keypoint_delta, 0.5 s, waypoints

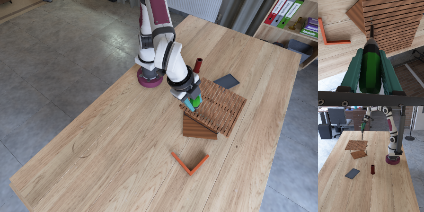R 130 421 251, 45 89 4, 66 -36 66, 31. Camera 725, 0 87 50, 100 0 0

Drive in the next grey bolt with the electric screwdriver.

R562475542471498472433532434
